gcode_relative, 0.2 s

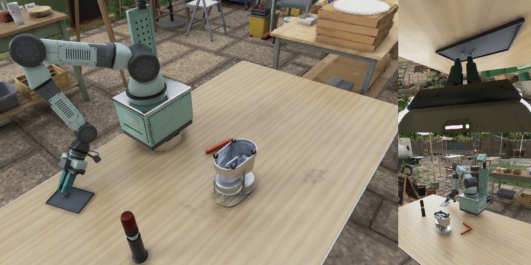R -32 -455 36, 7 -69 -72, 100 10 0, 15. Camera 862 -647 848, -54 57 -62, 75 66 -5

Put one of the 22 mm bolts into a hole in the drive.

G91 G1 X-0.1 Y0.4 Z-6.8 A0.0 B0.0 C0.0 S10.5
